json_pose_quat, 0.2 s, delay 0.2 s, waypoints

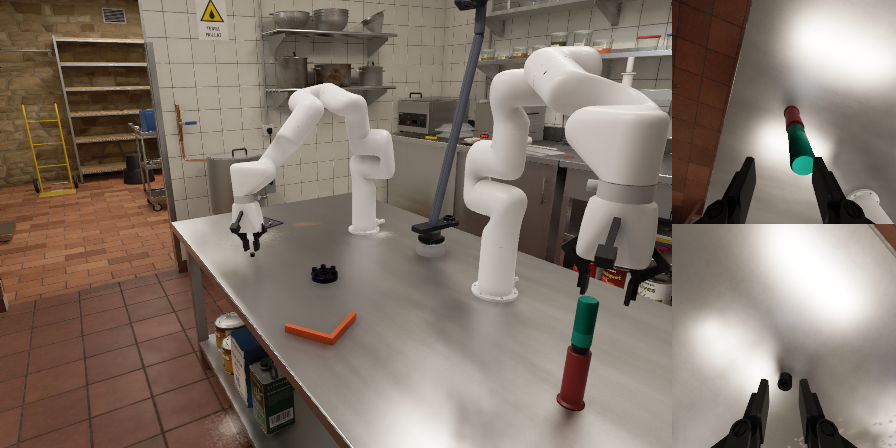R 546 -318 46, -2 9 -100, 68 -73 -8, 30. L 303 737 254, 0 0 -100, 34 -94 0, 56. Camera 1022 1076 584, -48 -82 -31, -86 51 -2
{"right": {"position": [0.546, -0.318, 0.046], "rotation": [0.046, -0.929, -0.368, -0.010], "gripper": 0.030}, "left": {"position": [0.303, 0.737, 0.254], "rotation": [0.001, 0.985, 0.174, -0.001], "gripper": 0.056}}

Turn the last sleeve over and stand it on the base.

{"right": {"position": [0.546, -0.320, 0.047], "rotation": [0.135, -0.879, -0.457, -0.036]}, "left": {"position": [0.304, 0.737, 0.254], "rotation": [0.000, 0.986, 0.166, -0.002]}}
